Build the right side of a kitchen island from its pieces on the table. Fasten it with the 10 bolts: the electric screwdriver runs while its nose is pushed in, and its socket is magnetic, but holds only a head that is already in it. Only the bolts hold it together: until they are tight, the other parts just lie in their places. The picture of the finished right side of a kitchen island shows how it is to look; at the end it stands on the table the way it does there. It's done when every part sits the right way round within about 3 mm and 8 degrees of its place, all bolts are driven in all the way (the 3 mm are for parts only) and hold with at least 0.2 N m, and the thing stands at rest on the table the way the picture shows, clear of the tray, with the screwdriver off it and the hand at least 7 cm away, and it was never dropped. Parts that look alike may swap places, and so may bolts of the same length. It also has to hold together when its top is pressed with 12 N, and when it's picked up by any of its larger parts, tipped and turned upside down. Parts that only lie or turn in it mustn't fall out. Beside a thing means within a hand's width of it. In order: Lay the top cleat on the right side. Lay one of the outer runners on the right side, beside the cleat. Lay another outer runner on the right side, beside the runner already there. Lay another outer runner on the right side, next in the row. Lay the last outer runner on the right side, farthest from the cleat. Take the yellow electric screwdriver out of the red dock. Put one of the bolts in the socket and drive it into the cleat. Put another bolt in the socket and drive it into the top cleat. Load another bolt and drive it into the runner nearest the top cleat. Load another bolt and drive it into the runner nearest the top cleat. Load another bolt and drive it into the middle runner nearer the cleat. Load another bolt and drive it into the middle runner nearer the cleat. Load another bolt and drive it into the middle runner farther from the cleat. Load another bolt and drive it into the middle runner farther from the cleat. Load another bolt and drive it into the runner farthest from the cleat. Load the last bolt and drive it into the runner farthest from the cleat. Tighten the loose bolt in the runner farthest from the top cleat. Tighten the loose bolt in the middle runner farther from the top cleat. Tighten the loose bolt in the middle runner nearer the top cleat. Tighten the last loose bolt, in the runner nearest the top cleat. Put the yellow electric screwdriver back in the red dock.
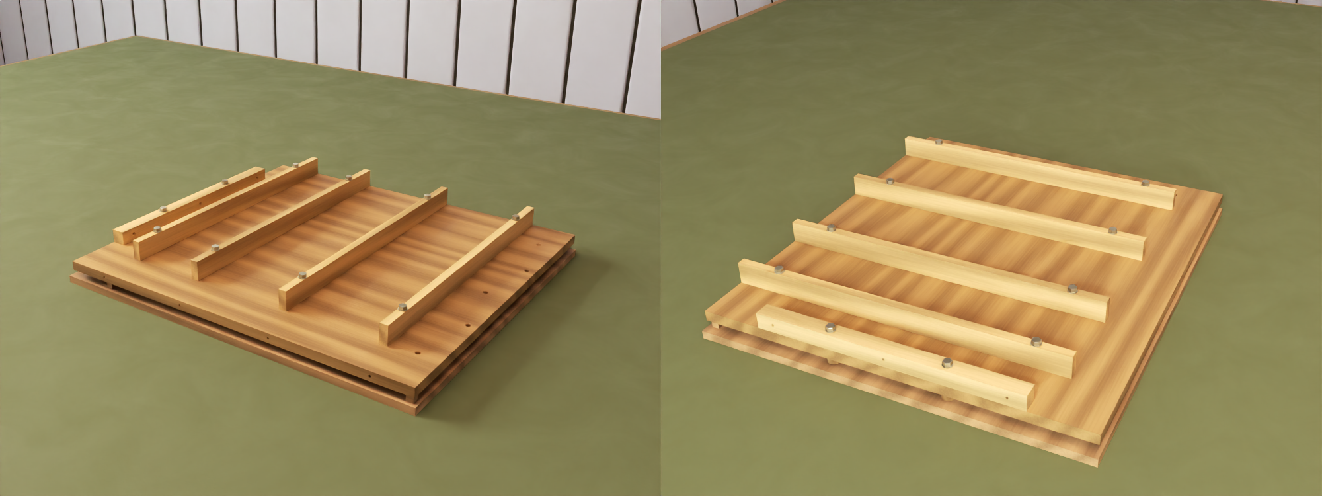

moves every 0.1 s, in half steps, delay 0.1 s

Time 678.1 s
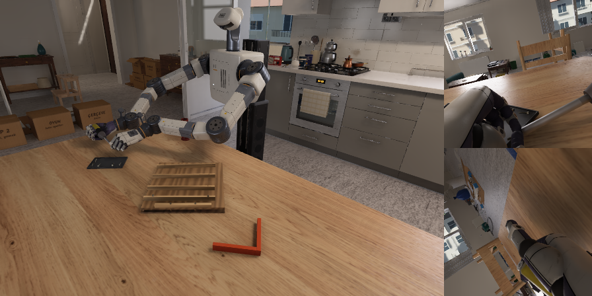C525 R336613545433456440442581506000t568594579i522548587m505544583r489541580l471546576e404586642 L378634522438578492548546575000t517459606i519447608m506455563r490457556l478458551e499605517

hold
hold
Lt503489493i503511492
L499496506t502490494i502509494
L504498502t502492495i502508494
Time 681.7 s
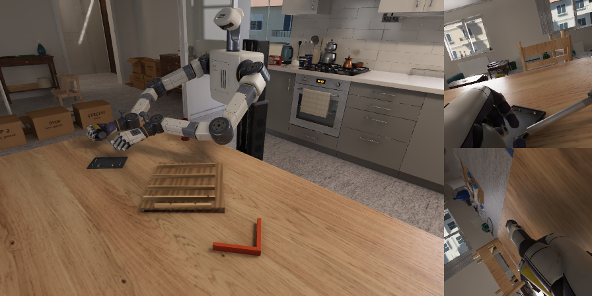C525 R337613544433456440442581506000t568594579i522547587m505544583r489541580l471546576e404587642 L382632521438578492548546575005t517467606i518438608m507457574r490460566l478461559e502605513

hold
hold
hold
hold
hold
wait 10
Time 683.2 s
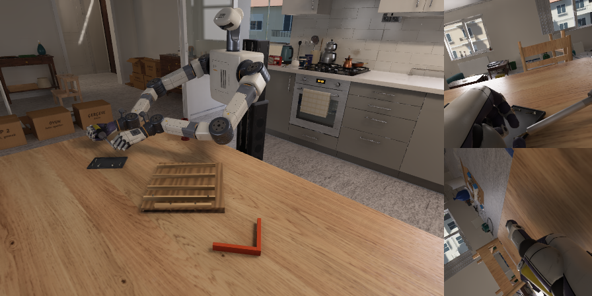C525 R337613544433456440442581506000t568594579i522547587m505544583r489541580l471546576e404587642 L382632521438578492548546575005t517467606i518438608m507457574r490460566l478461559e502605513

R503490497502496505500 L507494499
R509476495507492514500 L516484499501500498500
R517460492511486525500 L517478497500504491500
R525448489514482535500 L509476495499510482500i500501500
R528440487516478542500 L498480495498514475500
R529436485517478545500 L489486495499516469500
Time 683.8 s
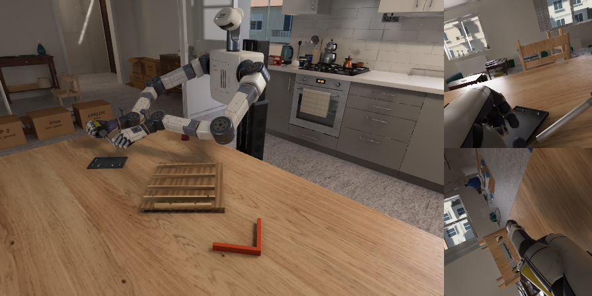C525 R341605542448450431427568505000t568594579i522547587m505544583r489541580l471546576e403584645 L384628520444582495554542573005t517467606i518439608m507457574r490460566l478461559e502600509

R530432483518476546500 L485490493498516466500
R529432485518476548500 L485492491498518466500t500499501
R532434484518476548500 L485492491496518465500
R531434486518478548500e485458513 L484492492497518463500
R534432485518476546500 L483492494499518464500
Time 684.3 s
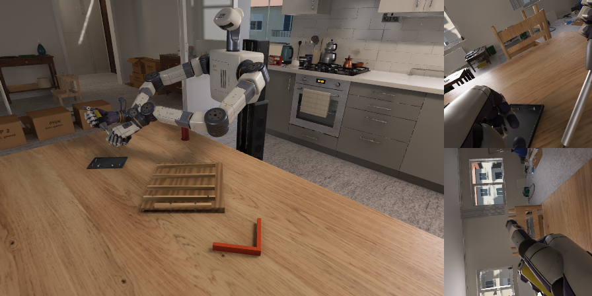C525 R350590538484447417406535497000t568594579i522547587m505543583r489541580l471546576e399576649 L382627518468595499573525563004t517467607i518439608m507457574r490460566l478461559e494589508

R532428488518476546500 L483492494498518466500i500501500e455448512
R531426490518476546500 L485492495498516471500
R530424487518476548500m500499494 L486492496497514472500
R528430487518478546500 L491496496499510478500
R527434484517478543500e493440501 L493496497499508484500
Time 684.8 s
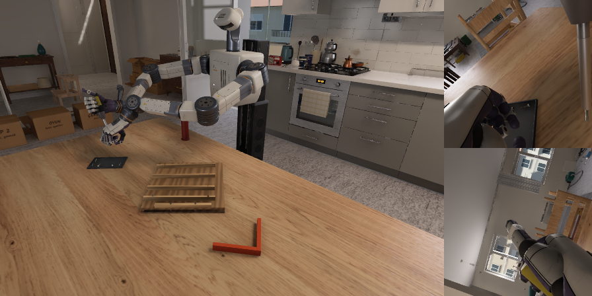C525 R359573534519461410402498480000t568594579i522547587m505543583r489541580l471546576e396564652 L379625517494600500585505552003t517466607i518440608m507457574r490460566l478461559e484579512

R524444487514482535500 L495498497500506491500
R519454491511486529500
R513472495507492519500
R504486500505496509500
hold
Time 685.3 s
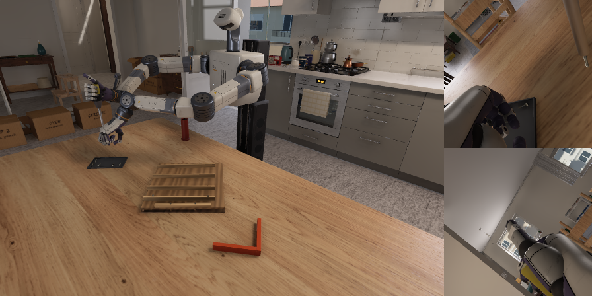C525 R364563532537476410408477468000t568594579i522547587m505543583r489541580l471546576e396555652 L378625517500600500587500549003t517466607i518440608m507457574r490460566l478461559e482578514

hold
hold
R500498500501500503500
B500501501
B499505510
B498512527
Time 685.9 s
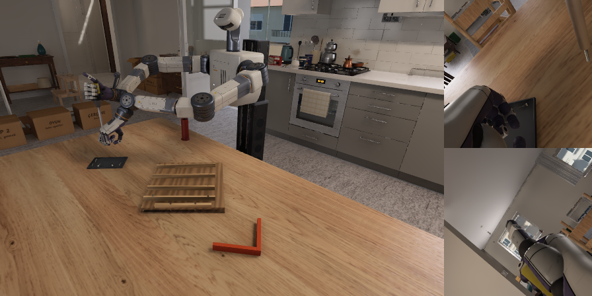C525 R364563532538477411409476467000t568594579i522547587m505543583r489541580l471546576e396555651 L379625516499600500587500550003t517466607i518440608m507457574r490460566l478461559e484578513

R506498496 B497520546
B496526559
B497529564
B499527560
B500521549
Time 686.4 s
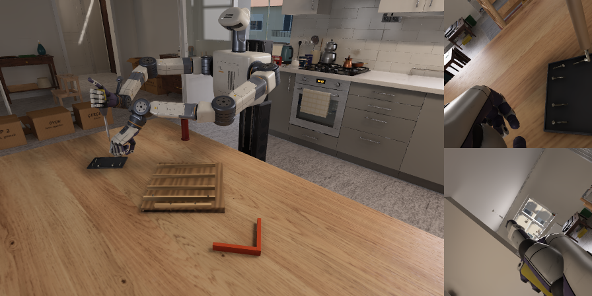C525 R392563495554477419416476451000t568594579i522547587m505543583r489541580l471546576e402555615 L409625482499600500576501565003t517466607i518440608m507457574r490460566l478461559e515578497

B500513531
B500506515
R495498506 B500506514
B501512529
B502520548
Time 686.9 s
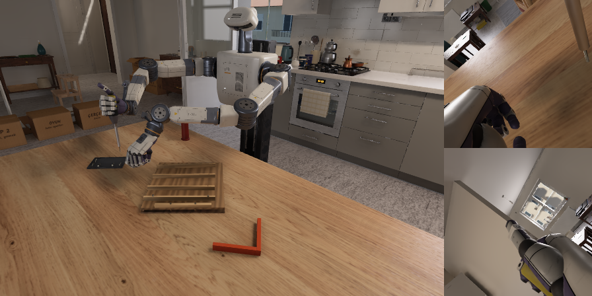C525 R407563478561476425421476443000t568594579i522547587m505543583r489541580l471546576e406555600 L426625468500600500570501572003t517466607i518440608m507457574r490460566l478461559e529578492

B504526561
Ri500498496 B505528565
B505525560
B505519547
B504511529
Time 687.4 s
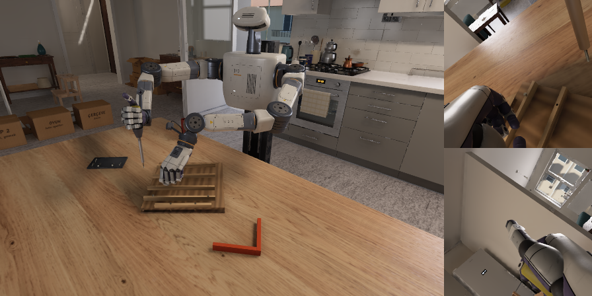C525 R448564443576477439435476428000t568594579i522547587m505543583r489541580l471546576e420555563 L468625437499600500553500585003t517466607i518440608m507457574r490460566l478461559e562578483

hold
hold
hold
hold
hold
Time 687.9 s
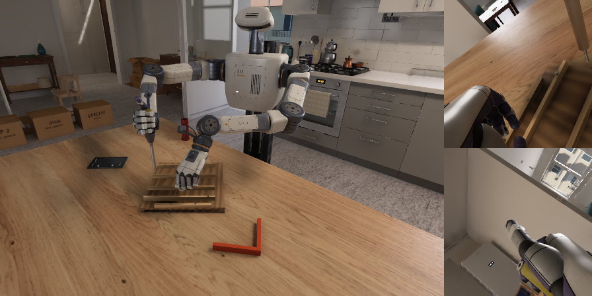C525 R453563440577476441437476426000t568594579i522547587m505543583r489541580l471546576e421555560 L473625434499600500551500586003t517466607i518440608m507457574r490460566l478461559e565578483

hold
hold
hold
hold
hold
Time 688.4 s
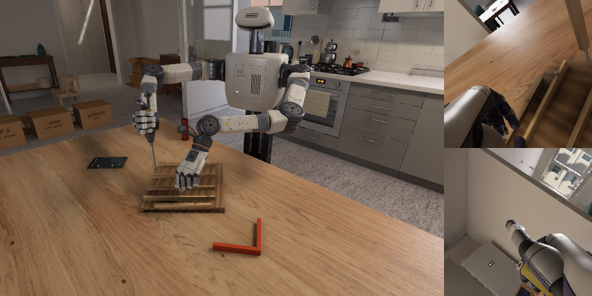C525 R454563440578477441437476426000t568594579i522547587m505543583r489541580l471546576e421555560 L474625433499600500551500586003t517466607i518440608m507457574r490460566l478461559e565578483

hold
hold
hold
R500508500 L499506502
R501526498 L499516502
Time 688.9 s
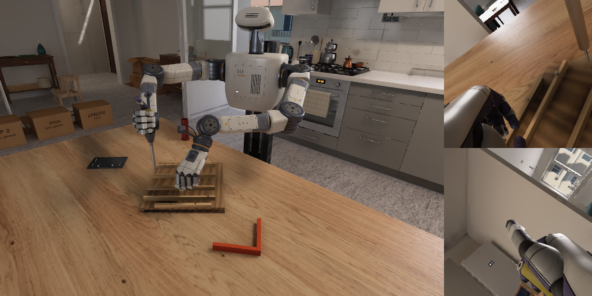C525 R454564439578477441437476426000t568594579i522547587m505543583r489541580l471546576e421555560 L474625433499600500551500586003t517466607i518440608m507457574r490460566l478461559e565578483

R501538498 L499524502
R501536498 L499522502
R500526500 L500516500
R502516501
R501510503
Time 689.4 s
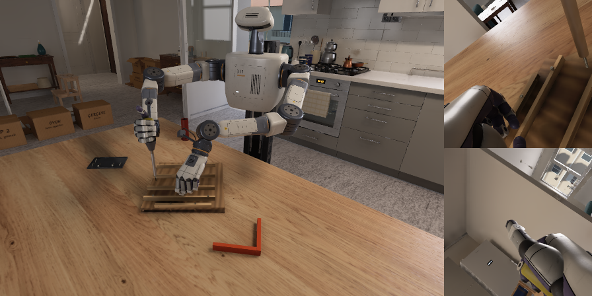C525 R454571439578477441437476426000t568594579i522547587m505543583r489541580l471546576e422560558 L473630433499600500551500586003t517466607i518440608m507457574r490460566l478461559e565580484

R499508502
R499506502
R500506500
hold
R500502500
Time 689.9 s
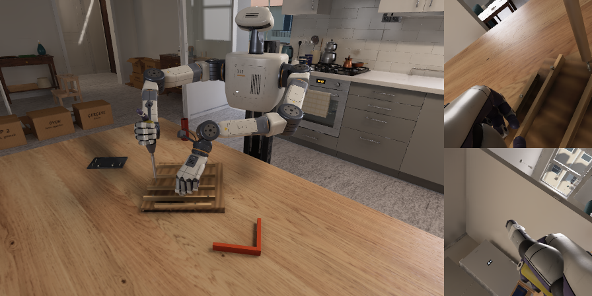C525 R454573439578477441437476426000t568594579i522547587m505543583r489541580l471546576e423561558 L473630433499600500551500586003t517466607i518440608m507457574r490460566l478461559e565580484

hold
hold
R502498501
hold
hold
hold
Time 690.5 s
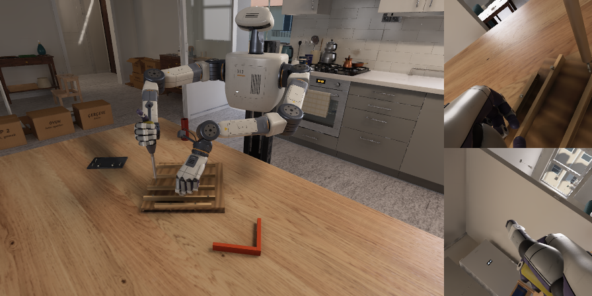C525 R454573439578477441437476426000t568594579i522547587m505543583r489541580l471546576e423561558 L473630433499600500551500586003t517466607i518440608m507457574r490460566l478461559e565580484

hold
hold
hold
hold
hold
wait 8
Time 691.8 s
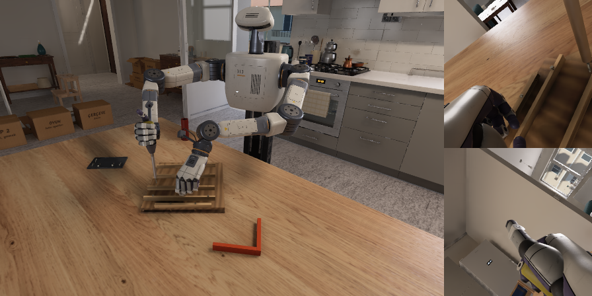C525 R454573439578477441437476426000t568594579i522547587m505543583r489541580l471546576e423561558 L473630433499600500551500586003t517466607i518440608m507457574r490460566l478461559e565580484

hold
hold
hold
hold
hold
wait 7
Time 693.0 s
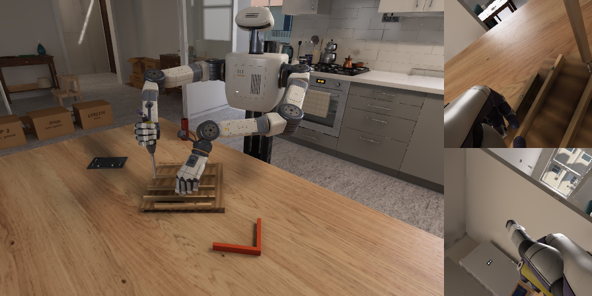C525 R454573439578477441437476426000t568594579i522547587m505543583r489541580l471546576e423561558 L473630433499600500551500586003t517466607i518440608m507457574r490460566l478461559e565580484

hold
hold
hold
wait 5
R500500500
R499502502
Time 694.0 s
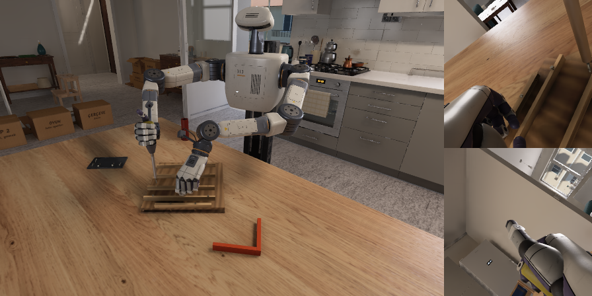C525 R454573439578477441437476426000t568594579i522547587m505543583r489541580l471546576e423561558 L473630433499600500551500586003t517466607i518440608m507457574r490460566l478461559e565580484

R498506504
R498508504
R499508502
R502508501
R502506501
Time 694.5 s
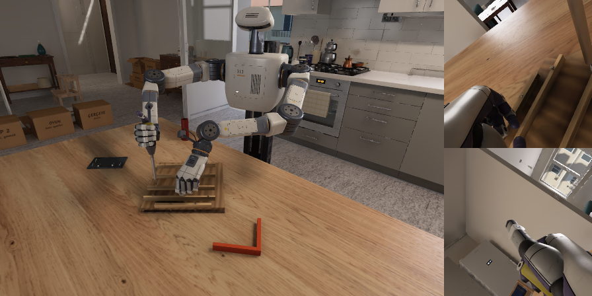C525 R453575440577477441437476426000t568594579i522547587m505543583r489541580l471546576e423562558 L473630433499600500551500586003t517466607i518440608m507457574r490460566l478461559e565580484

R502506501
R500504500
R502506501
hold
hold
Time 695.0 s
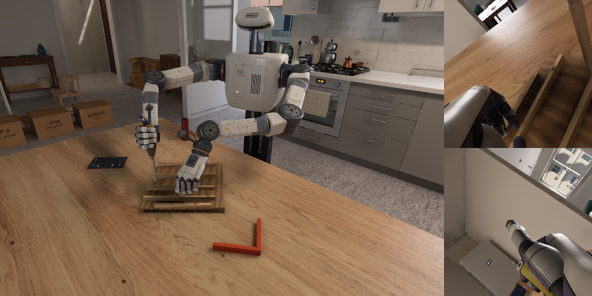C525 R453577440578477441437476426000t568594579i522547587m505543583r489541580l471546576e423563558 L473630433499600500551500586003t517466607i518440608m507457574r490460566l478461559e565580484

R500502500
hold
hold
hold
hold
hold
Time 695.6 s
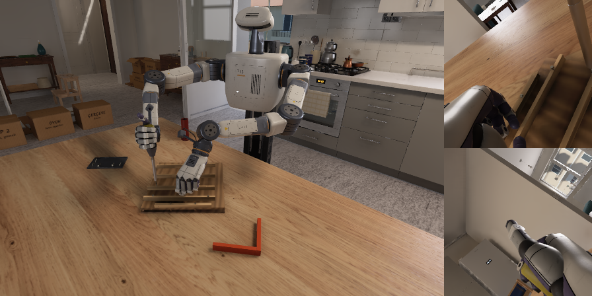C525 R453577440578477441437476426000t568594579i522547587m505543583r489541580l471546576e423563558 L474630433499600500551500586003t517466607i518440608m507457574r490460566l478461559e565580484

hold
R500500500
R500498500
R498494499
R498488499
R500484500
R500484500
hold
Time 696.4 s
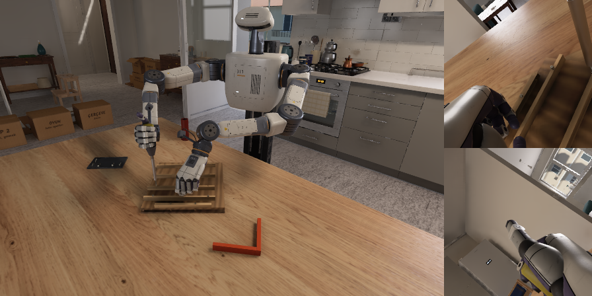C525 R453575440578477441437476426000t568594579i522547587m505543583r489541580l471546576e423562558 L473630433499600500551500586003t517466607i518440608m507457574r490460566l478461559e565580484

R500494500
hold
hold
hold
hold
hold
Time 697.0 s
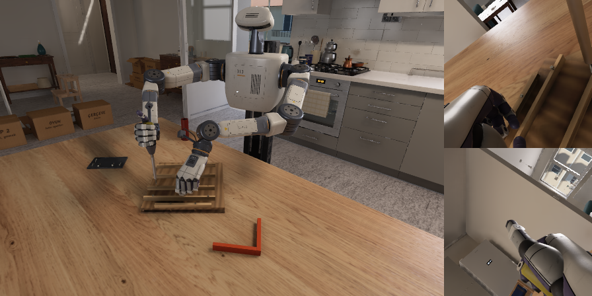C525 R453574440578477441437476426000t568594579i522547587m505543583r489541580l471546576e423562558 L473630433499600500551500586003t517466607i518440608m507457574r490460566l478461559e565580484

hold
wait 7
R500500500
R499504502
R499506502
R499508502
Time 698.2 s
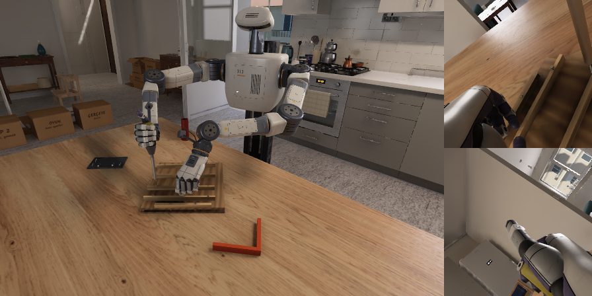C525 R453575440578477441437476426000t568594579i522547587m505543583r489541580l471546576e423562558 L473630433499600500551500586003t517466607i518440608m507457574r490460566l478461559e565580484

R500506500
R502506501
hold
R502502501
R500502500
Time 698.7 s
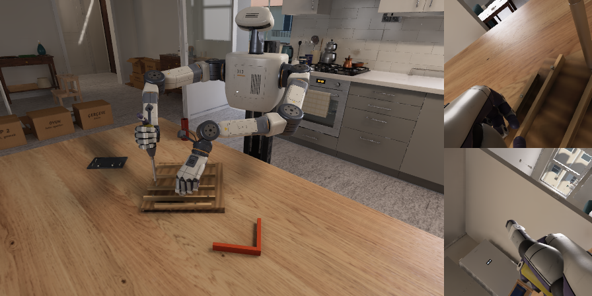C525 R453577440578477441437476426000t568594579i522547587m505543583r489541580l471546576e423563558 L473630433499600500551500586003t517466607i518440608m507457574r490460566l478461559e565580484

hold
hold
hold
hold
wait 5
R502500501
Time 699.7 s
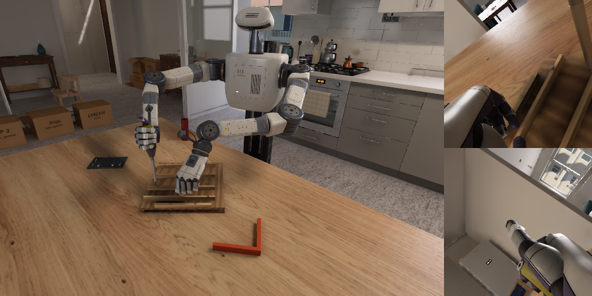C525 R453577440578477441437476426000t568594579i522547587m505543583r489541580l471546576e423563558 L473630433499600500551500586003t517466607i518440608m507457574r490460566l478461559e565580484

R502504501
R502506501
R500506500
R500506500
R502506501
R502506501
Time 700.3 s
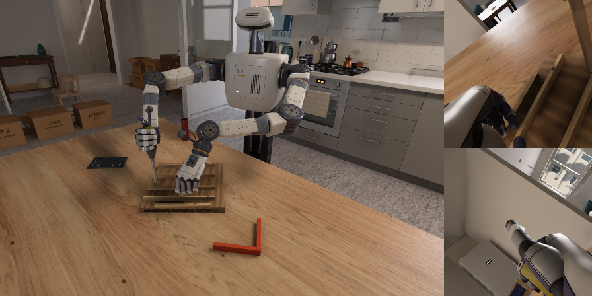C525 R453579440577477441437476426000t568594579i522547587m505543583r489541580l471546576e424564557 L473630433499600500551500586003t517466607i518440608m507457574r490460566l478461559e565580484

R502506501
hold
R503502499
R503500497
hold
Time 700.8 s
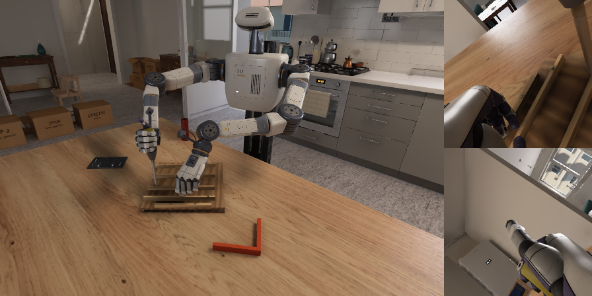C525 R453580440578477441437476426000t568594579i522547587m505543583r489541580l471546576e424565557 L473630433499600500551500586003t517466607i518440608m507457574r490460566l478461559e565580484

R503502499
R500504500
hold
hold
hold
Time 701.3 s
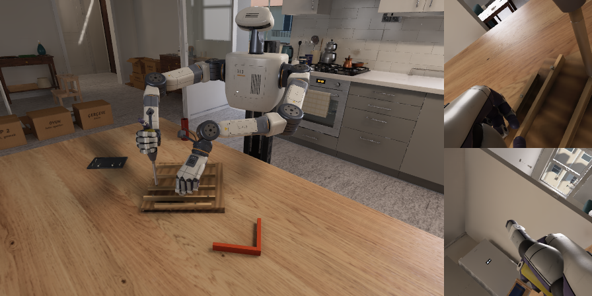C525 R454580439578477441437476426000t568594579i522547587m505543583r489541580l471546576e424565557 L474630433499600500551500586003t517466607i518440608m507457574r490460566l478461559e565580484

hold
hold
hold
Ri500498496
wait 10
R500500500
R499500502
hold
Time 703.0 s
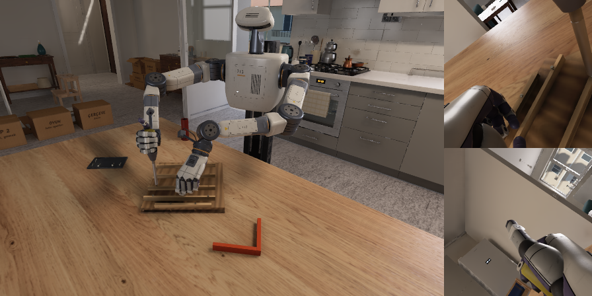C525 R454581439578477441437476426000t568594579i522547586m505543583r489541580l471546576e424565557 L474630433499600500551500586003t517466607i518440608m507457574r490460566l478461559e565580484

R498500504
R497498501
hold
R497500497
R500500496e505494494
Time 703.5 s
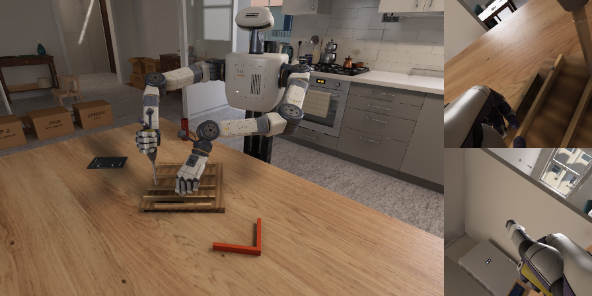C525 R453581440578477441437476426000t568594579i522547586m505543583r489541580l471546576e424565557 L473630433499600500551500586003t517466607i518440608m507457574r490460566l478461559e565580484

R502500496
R503500497
R504500500
R505500503
hold
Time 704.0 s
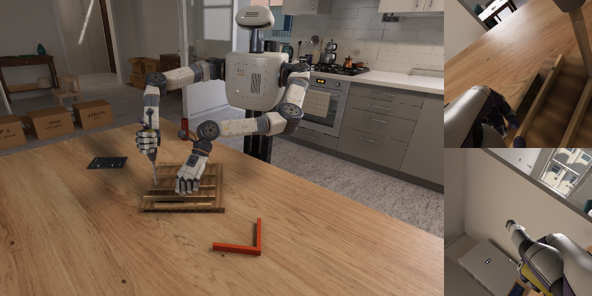C525 R454581439578477441437476426000t568594579i522547586m505543583r489541580l471546576e425565556 L473630433499600500551500586003t517466607i518440608m507457574r490460566l478461559e565580484

R500500504
R497500505
R496500505
R493500501
R495500497
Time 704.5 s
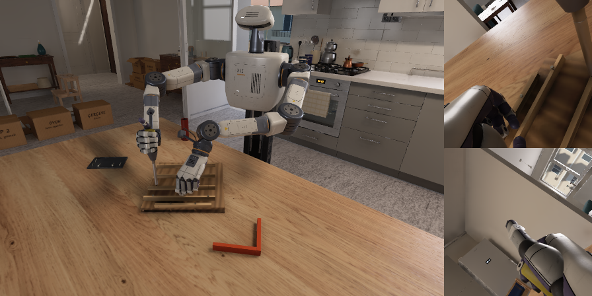C525 R454581440578477441437476426000t568594579i522547586m505543583r489541580l471546576e424565557 L473630433499600500551500586003t517466607i518440608m507457574r490460566l478461559e565580484

R496500494
R501500494
R503500493
R506500496
R506500501
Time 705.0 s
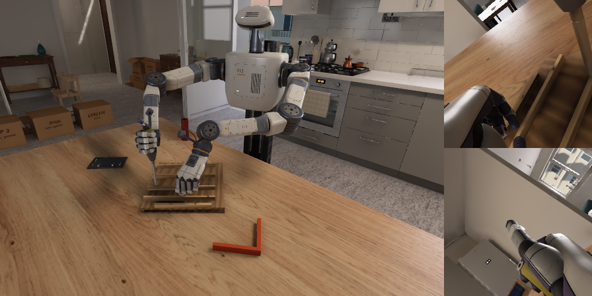C525 R453581439577477441437477426000t568594579i522547586m505543583r489541580l471546576e425565556 L473630433499600500551500586003t517466607i518440608m507457574r490460566l478461559e565580484

R507500503r500500494
R506500507
R501500507
R497500507m500499494
R495500502i500498495
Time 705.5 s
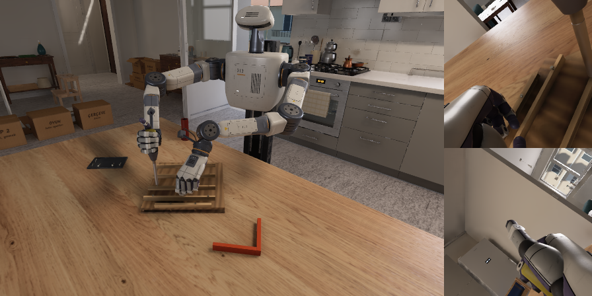C525 R454581440578477441437476426000t568594579i522547586m505543583r489541579l471546576e424565557 L473630433499600500551500586003t517466607i518440608m507457574r490460566l478461559e565580484

R497500497
R498500495
hold
hold
hold
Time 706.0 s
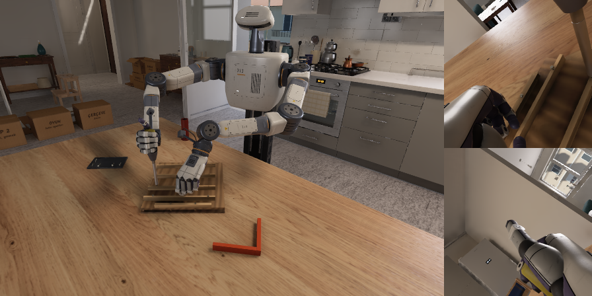C525 R454581440578477441437476426000t568594579i522546586m505543583r489541579l471546576e424565557 L473630433499600500551500586003t517466607i518440608m507457574r490460566l478461559e565580484

hold
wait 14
R501502498
R503504499
R503508499
R503510499
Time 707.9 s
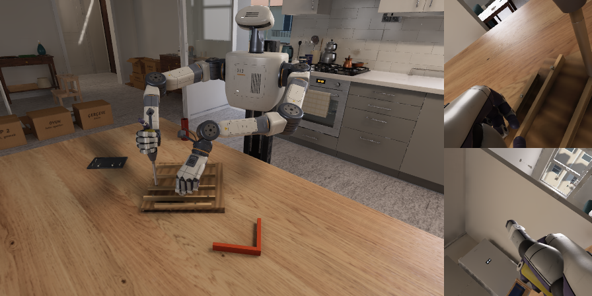C525 R454581439578477441437476426000t568594579i522546586m505543583r489541579l471546576e425565557 L474630433499600500551501586003t517466607i518440608m507457574r490460566l478461559e565580484

R502512496
hold
hold
hold
hold
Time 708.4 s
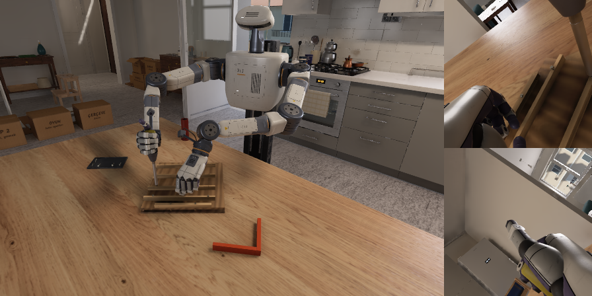C525 R454581439578478441437476426000t568594579i522546586m505543583r489541579l471546576e425565556 L474630434499600500551501586003t517466607i518440608m507457574r490460566l478461559e565580484

hold
hold
hold
hold
hold
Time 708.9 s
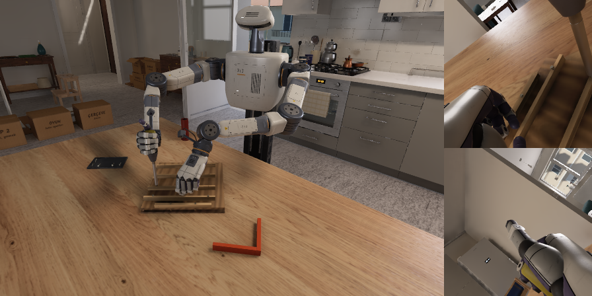C525 R454581439578478441437476426000t568594579i522546586m505543583r489541579l471546576e425565556 L474630434499600500551501586003t517466607i518440608m507457574r490460566l478461559e565580484

hold
hold
R500508500
R500510500
hold
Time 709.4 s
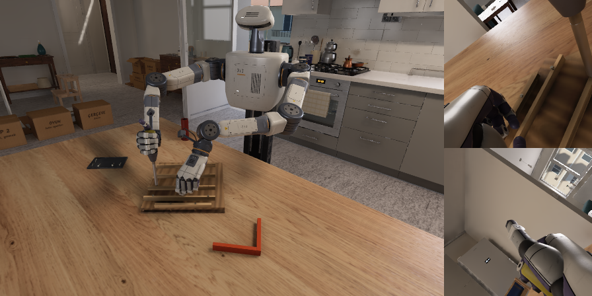C525 R454581439578478441437476426000t568594579i522546586m505543583r489541579l471546576e425565556 L474630434499600500551501586003t517466607i518440608m507457574r490460566l478461559e565580484

R501512498
hold
hold
hold
R500508500
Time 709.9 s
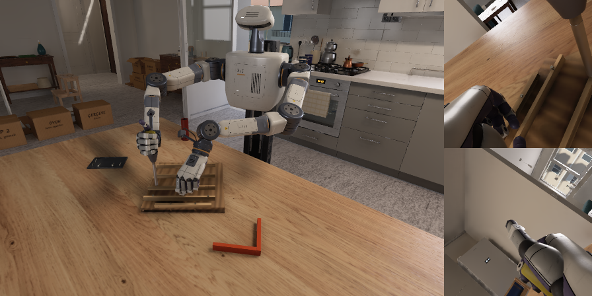C525 R454582439578478441437476426000t568594579i522546586m505543583r489541579l471546576e425565556 L474630434499600500551501586003t517466607i518440608m507457574r490460566l478461559e565580484

hold
hold
hold
hold
hold
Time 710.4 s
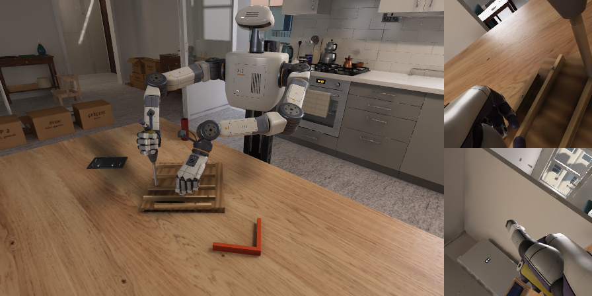C525 R454582439578478441437476426000t568594579i522546586m505543583r489541579l471546576e425565556 L474630434499600500551501586003t517466607i518440608m507457574r490460566l478461559e565580484

hold
hold
hold
hold
hold
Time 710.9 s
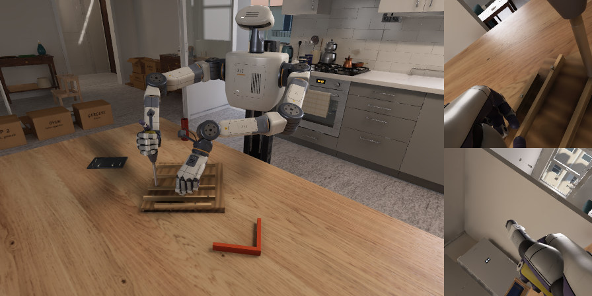C525 R454582439578478441437476426000t568594579i522546586m505543583r489541579l471546576e425565556 L474630434499600500551501586003t517466607i518440608m507457574r490460566l478461559e565580484

hold
hold
hold
hold
hold
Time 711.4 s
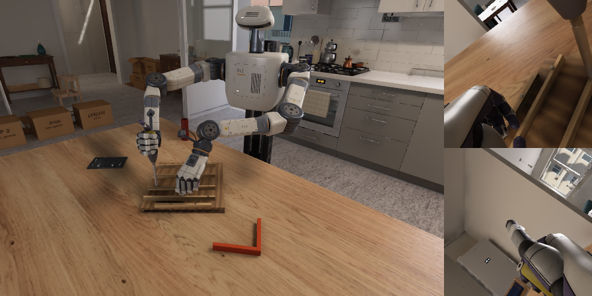C525 R454582439578478441437476426000t568594579i522546586m505543583r489541579l471546576e425566556 L474630434499600500551501586003t517466607i518440608m507457574r490460566l478461559e565580484

hold
hold
hold
hold
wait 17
R500506500
